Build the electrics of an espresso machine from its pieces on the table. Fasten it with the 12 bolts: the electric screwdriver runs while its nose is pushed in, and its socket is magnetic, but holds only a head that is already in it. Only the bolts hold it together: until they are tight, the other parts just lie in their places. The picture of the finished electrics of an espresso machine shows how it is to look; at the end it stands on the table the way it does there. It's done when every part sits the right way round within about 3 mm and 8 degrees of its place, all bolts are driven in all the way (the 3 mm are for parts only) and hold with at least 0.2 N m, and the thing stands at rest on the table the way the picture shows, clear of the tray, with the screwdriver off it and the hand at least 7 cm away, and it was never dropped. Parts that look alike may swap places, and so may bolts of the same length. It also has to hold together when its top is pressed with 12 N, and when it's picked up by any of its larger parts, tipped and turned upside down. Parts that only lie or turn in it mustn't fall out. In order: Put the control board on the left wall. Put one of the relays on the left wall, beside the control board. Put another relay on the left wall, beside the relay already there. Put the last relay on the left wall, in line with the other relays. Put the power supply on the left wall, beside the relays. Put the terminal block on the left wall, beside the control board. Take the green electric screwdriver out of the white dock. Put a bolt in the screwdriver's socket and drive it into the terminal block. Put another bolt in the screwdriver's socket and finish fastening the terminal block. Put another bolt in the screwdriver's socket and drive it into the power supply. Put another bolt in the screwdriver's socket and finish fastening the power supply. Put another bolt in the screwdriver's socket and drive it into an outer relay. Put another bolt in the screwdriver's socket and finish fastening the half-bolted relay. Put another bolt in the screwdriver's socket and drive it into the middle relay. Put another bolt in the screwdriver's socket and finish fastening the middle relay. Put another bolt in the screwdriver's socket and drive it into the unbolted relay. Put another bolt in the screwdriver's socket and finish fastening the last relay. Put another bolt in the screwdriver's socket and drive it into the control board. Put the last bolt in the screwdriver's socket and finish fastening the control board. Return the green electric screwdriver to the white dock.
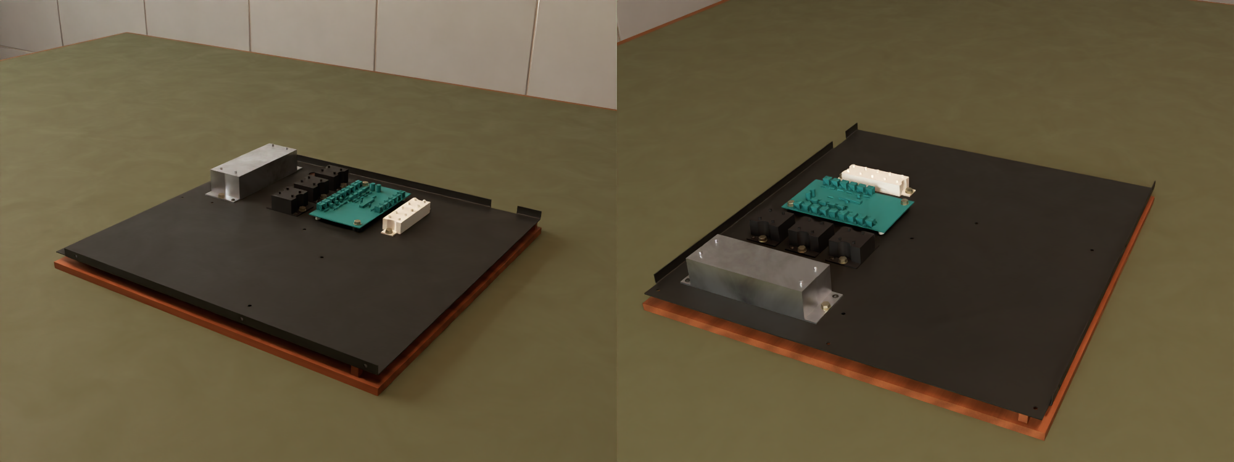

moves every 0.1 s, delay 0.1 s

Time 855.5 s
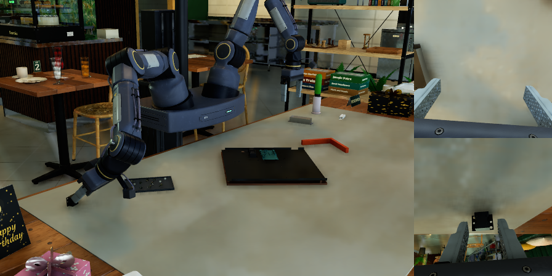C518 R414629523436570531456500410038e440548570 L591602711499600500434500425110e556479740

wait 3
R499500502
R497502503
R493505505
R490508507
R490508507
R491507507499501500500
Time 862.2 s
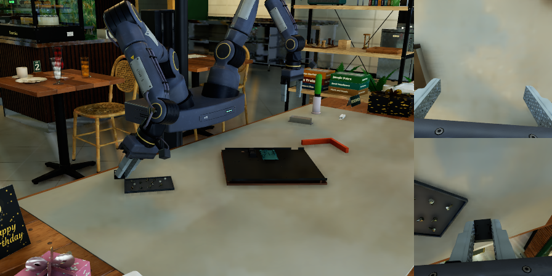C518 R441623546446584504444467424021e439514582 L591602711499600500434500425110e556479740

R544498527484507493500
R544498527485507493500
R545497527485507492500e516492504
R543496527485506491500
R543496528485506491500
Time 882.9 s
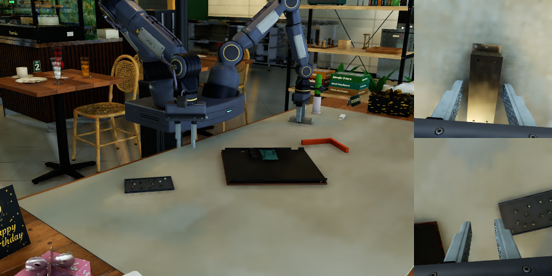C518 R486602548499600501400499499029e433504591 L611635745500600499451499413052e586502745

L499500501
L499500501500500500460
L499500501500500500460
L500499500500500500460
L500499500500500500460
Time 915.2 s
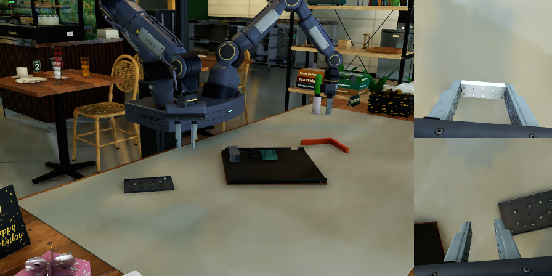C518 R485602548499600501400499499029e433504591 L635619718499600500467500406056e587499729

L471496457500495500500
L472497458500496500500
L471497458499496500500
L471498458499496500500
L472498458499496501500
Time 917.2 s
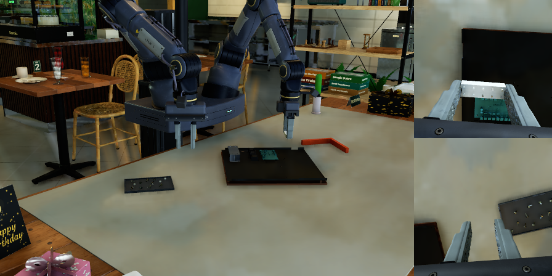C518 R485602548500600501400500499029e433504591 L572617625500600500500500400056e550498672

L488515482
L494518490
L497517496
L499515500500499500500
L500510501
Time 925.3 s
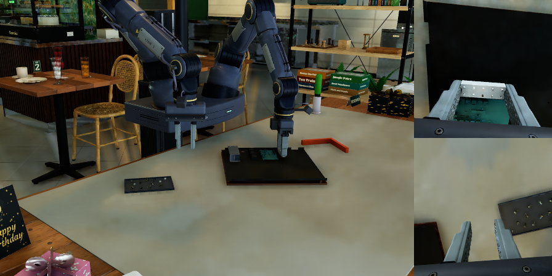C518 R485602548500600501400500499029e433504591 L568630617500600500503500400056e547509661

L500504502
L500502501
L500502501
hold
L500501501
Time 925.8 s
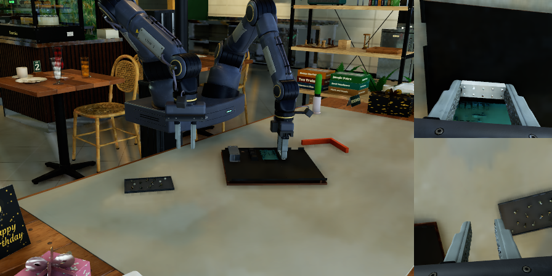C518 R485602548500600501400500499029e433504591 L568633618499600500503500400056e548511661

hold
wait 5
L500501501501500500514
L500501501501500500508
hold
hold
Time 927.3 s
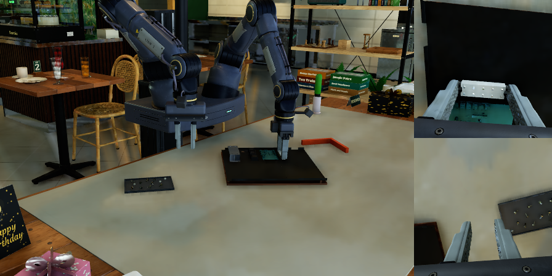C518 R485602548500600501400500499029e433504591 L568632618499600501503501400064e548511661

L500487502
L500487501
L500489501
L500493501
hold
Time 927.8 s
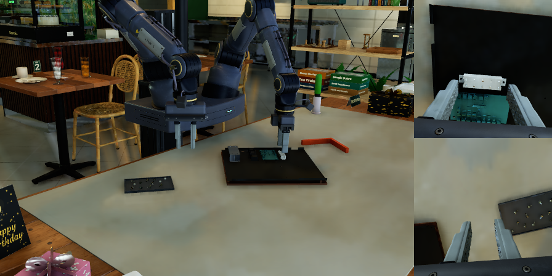C518 R485602548500600501400500499029e433504591 L568626618499600500503500400064e547507663

hold
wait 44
L500499502500500500488
L502498506
L504496513
L509494523499501500500
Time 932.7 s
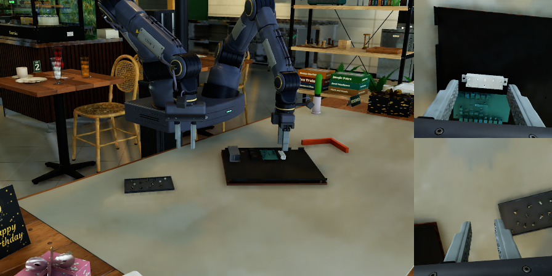C518 R485602548500600501400500499029e433504591 L569625619499600501503501400064e547506664

L513491533
L517489540500501500500
L518488544
L519487547500501500500
L518487547
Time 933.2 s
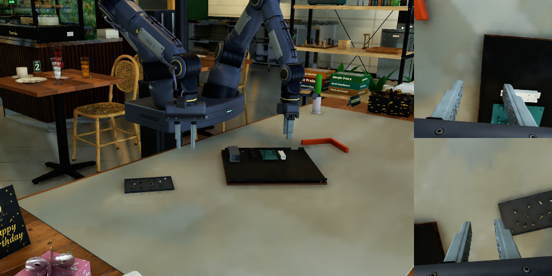C518 R485602548500600501400500499029e433504591 L577620638499600500502500400052e553497675

L519487547500501500500
L519488546501501500500
L518487546501501500500
L518487547500501500500
L519487546500501500500
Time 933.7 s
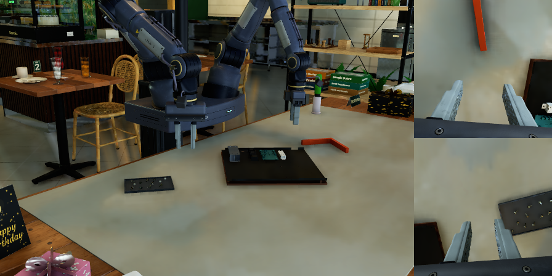C518 R485602548500600501400500499029e433504591 L587613663499600500499500400052e560488693

L519488546
L519488546501501500500
L519488545
L518487546500501500500
L518486547500501500500
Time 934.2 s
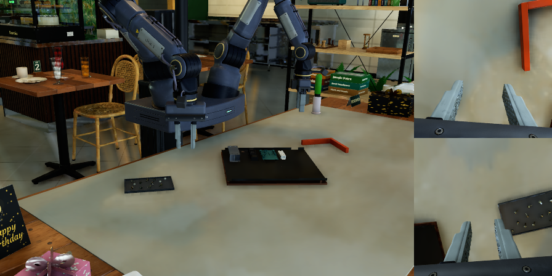C518 R485602548500600501400500499029e433504591 L597607687499600500498500400052e563483712

L518486547
L518487544500501500500
L519487545
L518487546500501500500
L518488546
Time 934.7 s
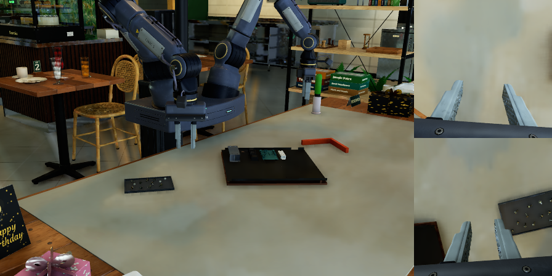C518 R485602548500600501400500499029e433504591 L608599712499600499496499400052e561481730

L519488546501501499500
L518487546501502500500
L518487545
L518488545500501500500
L518489544
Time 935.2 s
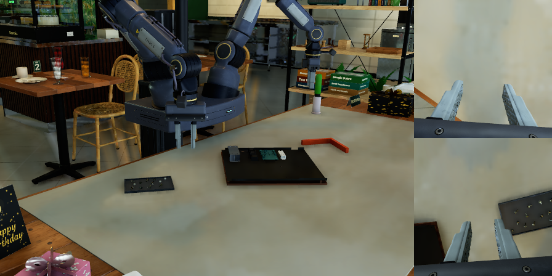C518 R485602548500600501400500499029e433504591 L618593737499600499493499400052e560481738

L519488545
L519487546500501500500
L518487546
L518487547501501499500
L518487546501501499500
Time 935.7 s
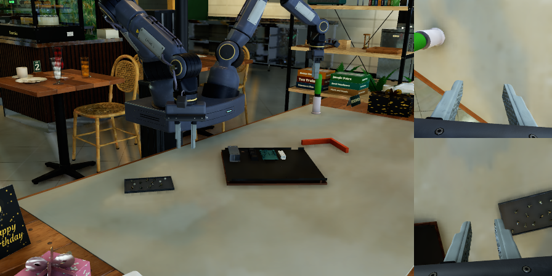C518 R485602548500600501400500499029e433505591 L628586761499600499492499400052e565484741

L518487545500501500500
L518489543500501500500
L518491541
L514495535500501500500
L509501526
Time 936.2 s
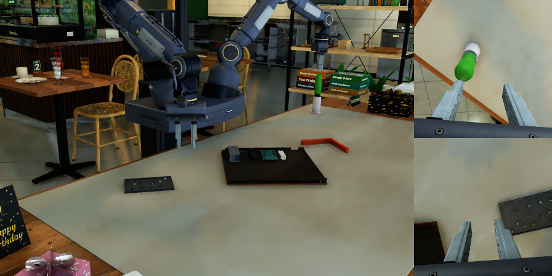C518 R486602548499600501400499499029e433505591 L638580784500600499490499401052e576492745

L505504517
L502504508
L500502502
hold
L499500500
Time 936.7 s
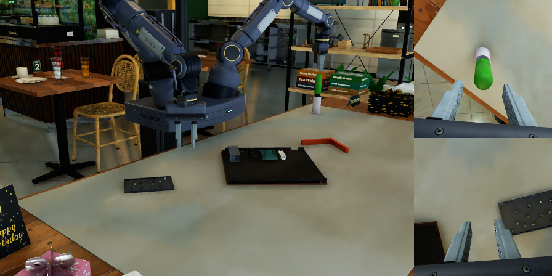C518 R486602548499600501400499499029e433504591 L641582790499600499489499401052e580497748

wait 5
L499500501
L498503500
L497507500
L497515500500500499500
L498522500
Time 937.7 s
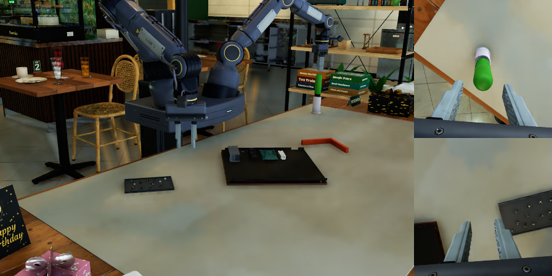C518 R486602548499600501400499499029e433504591 L640584790499600499489499401052e580497748

L498528500
L498531501
L498531501
L499527501
L499521500
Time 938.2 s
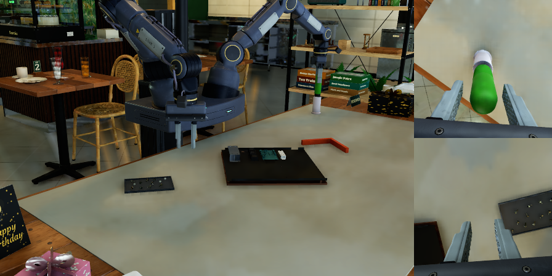C518 R486602548499600501400499499029e433505591 L640599790500600499489499401052e585501750

L499514500
L500508500
L499504501
L499501501
hold
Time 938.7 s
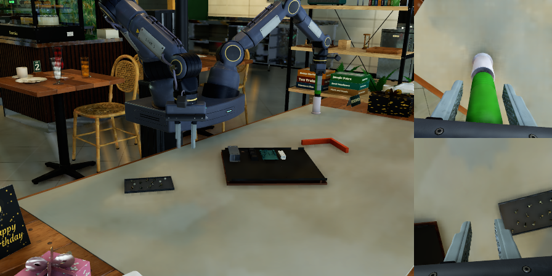C518 R486602548499600501400499499029e433504591 L640606790500600499489499401052e587505750

L499499500501500500460
L499499500501500500460
L499499500500500500460
hold
L500499501500500500461
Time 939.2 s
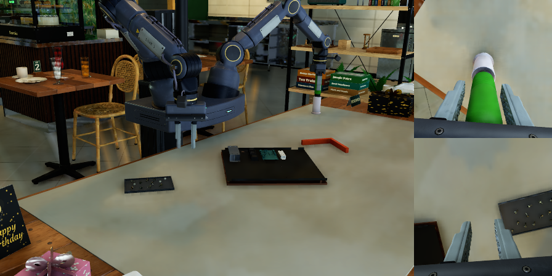C518 R486602548499600501400499499029e433504591 L640607790500600500489500401039e587505750

hold
hold
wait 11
L500497501
L500493501
L500486501e497494495
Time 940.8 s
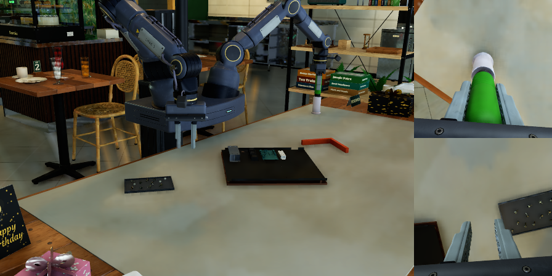C518 R486602548499600501400499499029e433505591 L640606790500600499489499401032e587505750

L499478500
L499471499
L499466501
L499463500
L499461500
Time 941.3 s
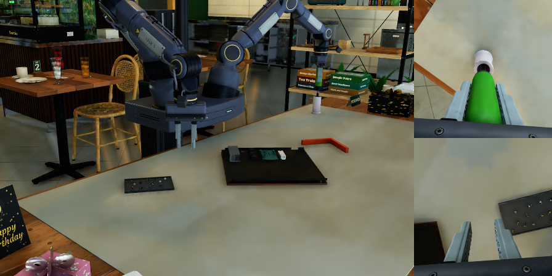C518 R486602548499600501400499499029e433504591 L640595790500600500489500401032e584500748

L499464500
L499471500
L499480500
L499487500
hold
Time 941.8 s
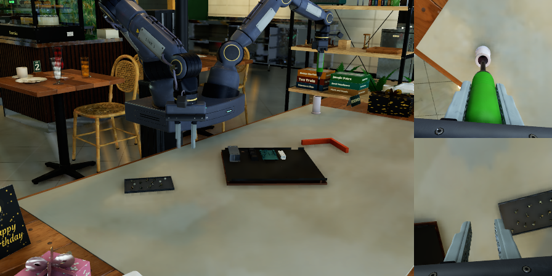C518 R486602548499600501400499499029e433504591 L640578790500600500489500401032e578494747

hold
hold
hold
L499498501
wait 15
B496494500
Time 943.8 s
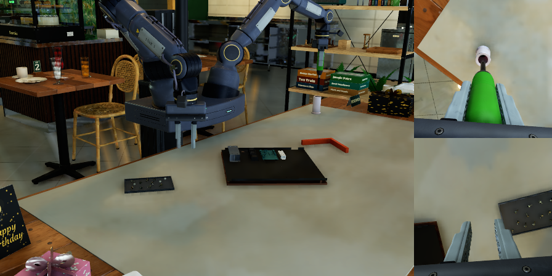C518 R486602548499600501400499499029e433504591 L640577790500600500489500401032e578494748

B490484500
B484474500
B478464500
B472456500
L498498499 B469451500
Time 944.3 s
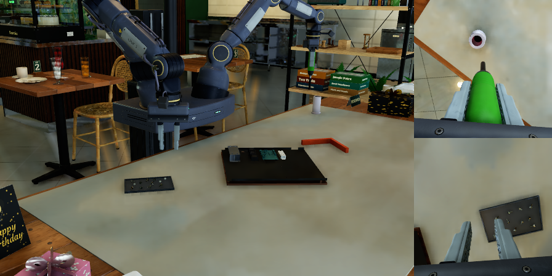C518 R468602543499600501400499499029e415504586 L622577785500600500489500401032e560494742

B467448500
B466446500
B467448500
B471453499
B474459500
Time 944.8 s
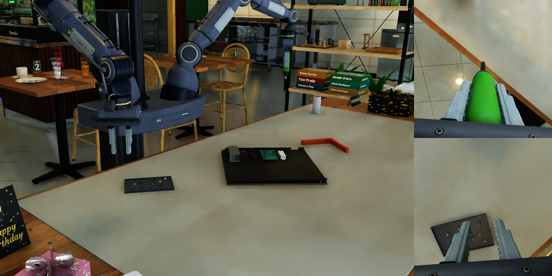C518 R439602535500600501400500499029e389504578 L593577776500600500489500401032e534494735

B479466500
B486477500
B493488500
hold
hold
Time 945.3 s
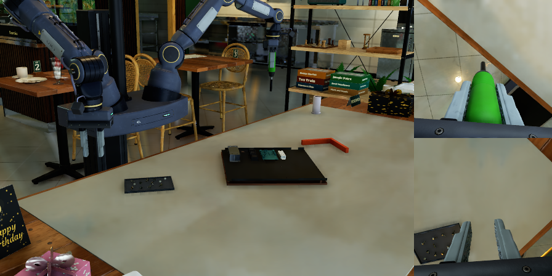C518 R424602530500600501400500499029e372505573 L578576772500600500489500401032e517494730

hold
hold
hold
hold
hold
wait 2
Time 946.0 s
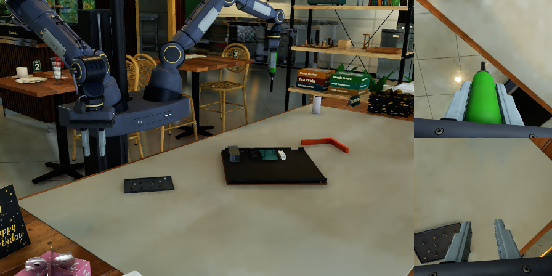C518 R424602530499600501400499499029e372504573 L579577772500600500489500401032e517494730

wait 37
R499500500500500500540
R501501503500500500540 L498498496500501500500
R505502507500499500540 L497499490500502500500
R511505513500498500540 L494499480500504500500
R517508519500497500540 L492499470500507500500
R522511525500496500540 L490499460500509500500
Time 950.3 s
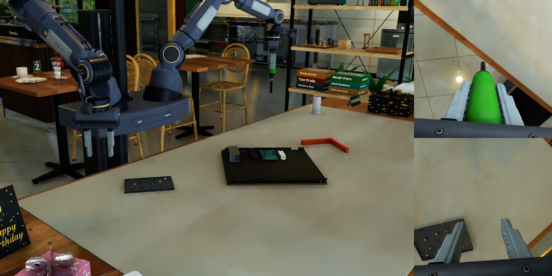C518 R428604534499600501400499497054e373504573 L577577766500600500485500401032e515492728

R526512529500496499540 L489499454500510500500
R527513531500496499534e514505492 L488499452499510500500
R527513531500495500500 L487500451499510500500
R526512530500495500500 L487501452500510500500
R527512530500496500500 L487501452500510500500
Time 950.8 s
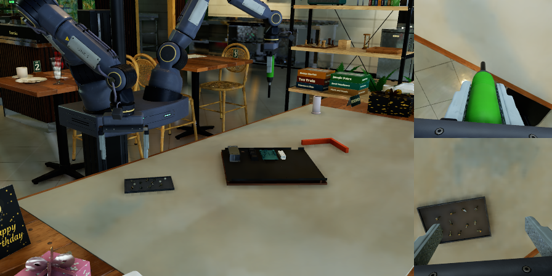C518 R443611550499600500401499489109e381506569 L571578740500600500466500406032e504484724

R526512529500496500500e522509490 L486501453499510500500
R524511528500496499500 L485501452499511500500
R518509522500497499500 L485500453500511500500
R511506515500498500500 L484500454500510501500
R506503508 L483500452499511500500
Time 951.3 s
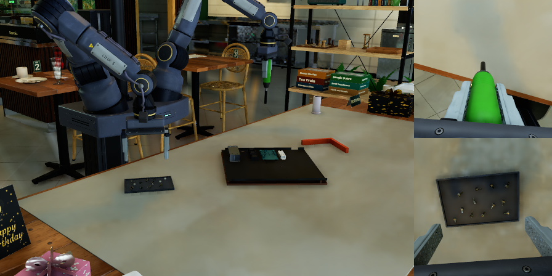C518 R455617564499600500402499482109e393509565 L564579714500600500448500414032e497480723

L482501452499511500500
R499499501 L481500454500510500500
L480500453500510500500
L480500455499511500500
L478501455499511501500
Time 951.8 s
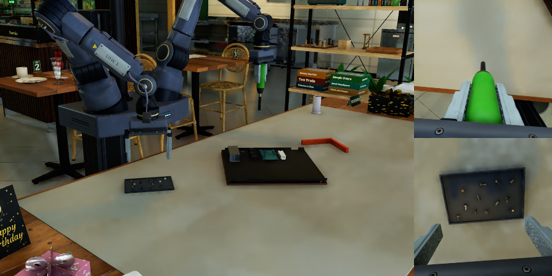C518 R456618565499600500402499482109e395510565 L554580688500600500432500426032e495479720

L477501455500511500500
L477501456500511500500
L476501456499510500500
L476501458499510500500
L474501457500511500500
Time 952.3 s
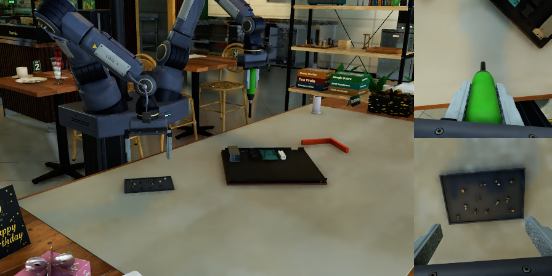C518 R456618565499600500402499482109e395510565 L541582664499600500419499441032e497479713

L473500458500511500500
L472500458499511500500
L472500459499510500500
L471501460500510500500
L470501460500511500500
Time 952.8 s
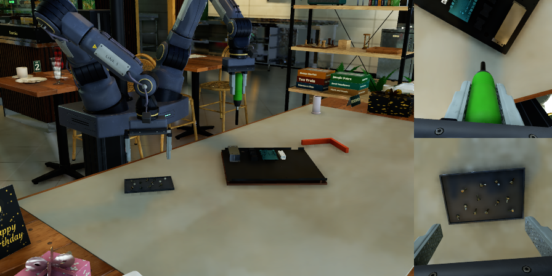C518 R456618565499600500402499482109e395510565 L525583639500600500408500460032e498480699

L470500460499511500500
L470500460499510501500
L469501460500510501500
L469501461500511500500e492507468
L469500463499511500500
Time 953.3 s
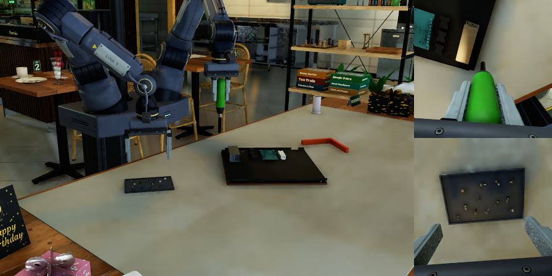C518 R456618565499600500402499482109e395510565 L510584619499600501403499478032e497483686

L468500463499511500500
L469502465499510500500
L472504469500508500500
L479507476500506500500
L486509485499504500500
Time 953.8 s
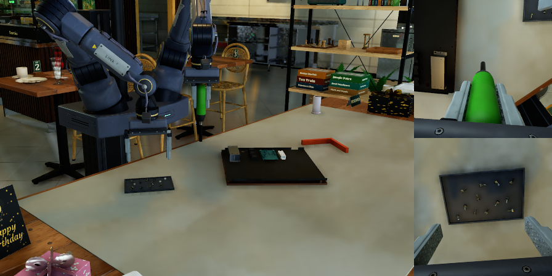C518 R456618565499600500402500482109e395510565 L493586599499600501400499496032e492489667

L492509492499503500500
L497507498
L500504501
L501501502
hold
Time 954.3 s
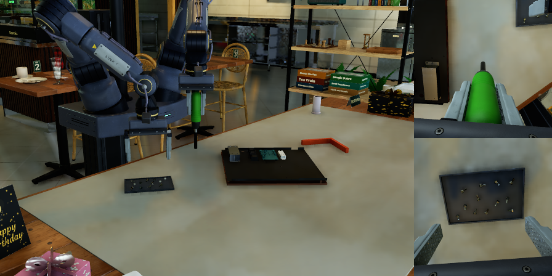C518 R456618565499600500402500482109e395510565 L491590596499600500400499499032e491491664

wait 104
R501500500499502500460
R502502499499507500460
R504505496499516501460
R506507493498526501460e512506496
R508510491497534501460
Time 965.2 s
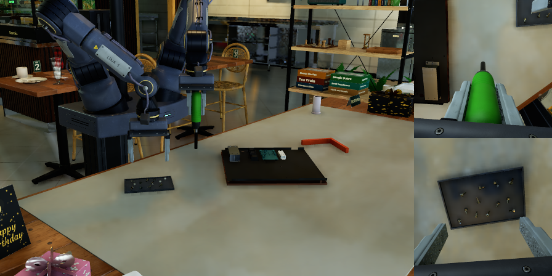C518 R457619564499600500400499493088e397510564 L491590596499600500400499499032e491491664

R509511489497539501460
R509512488497542501460
R509513489496540501460e521510497
R507514491496533501466
R505515495497523501500
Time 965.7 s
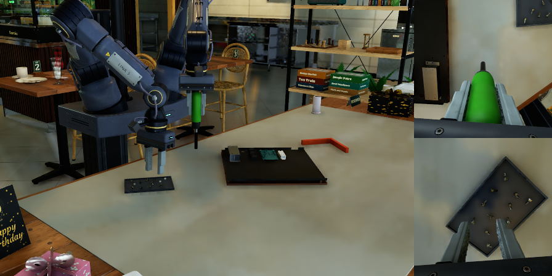C518 R462626557495600496421498561028e407514563 L491590596499600500400499499032e491491664

R503513497498514500500
R501510499
R500506500
R500502501500500500500
hold
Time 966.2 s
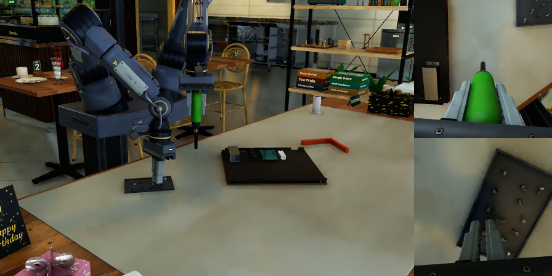C518 R463633555493600495437500578007e413518562 L491590596499600500400499499032e491491664

hold
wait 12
R500500502500501500500
R500502502
R500505502499501500500
R500506502499501500500
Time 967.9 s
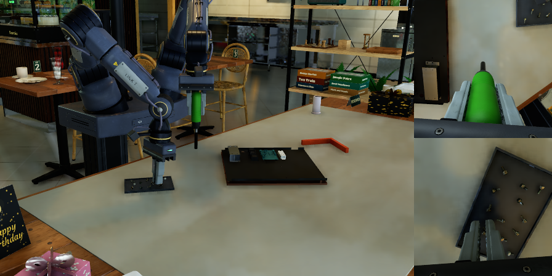C518 R463633555493600495438499579007e413518562 L491590596499600500400499499032e491491664

R500505501500501500500
R500504501
R500502501
R500501501
hold
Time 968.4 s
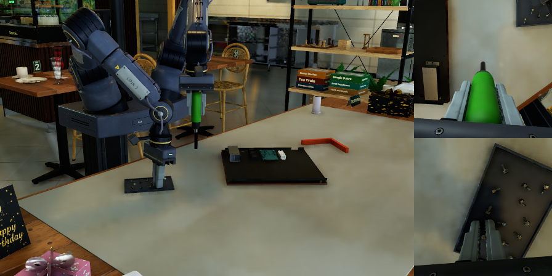C518 R463636555493600495439500580007e414520561 L491590596499600500400499499032e491491664

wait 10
R500500501500500500493
hold
hold
hold
hold
hold
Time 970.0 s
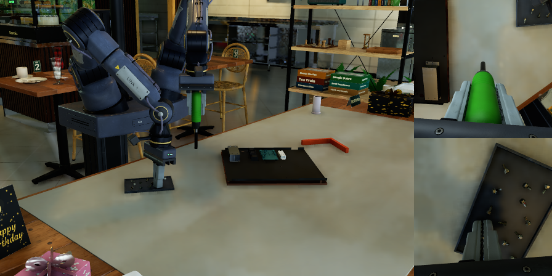C518 R463636555493600495439500579001e415520561 L491590596499600500400499499032e491491664

hold
hold
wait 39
R499499501
R499497501
R499493502
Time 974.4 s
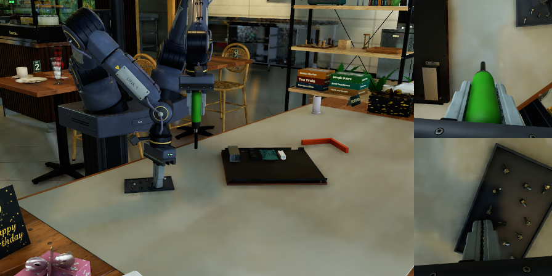C518 R463636555493600495439500579001e414520561 L491590596499600500400499499032e491491664

R500487503500500499500
R499479507502500497500e485490502
R497472513505499495500
R496467519509498493500
R495465527512498490500
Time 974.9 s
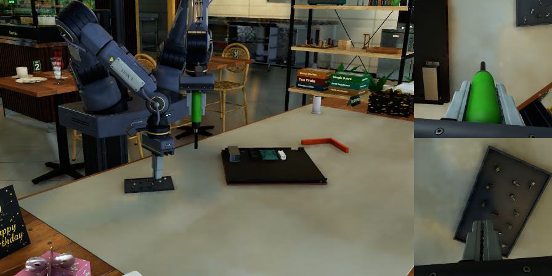C518 R463628558497600498439500579001e408514563 L491590596499600500400499499032e491491664

R495467532515497487500
R497470535517497484500e453498503
R500476536518497482500
R504483534519497481500
R510490531519497481500
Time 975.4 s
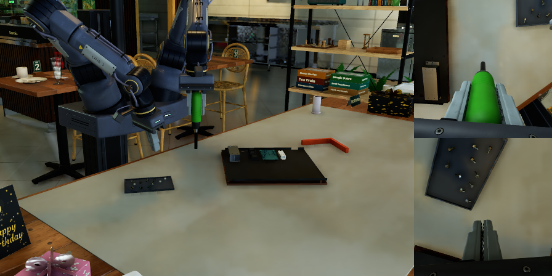C518 R461612574521594525434495575001e385510566 L491590596499600500400499499032e491491664

R516496528519497481500e472547482 L500499501
R522504524518497481500
R527511521518497480500
R529517516516498481500
R531524513515499483500
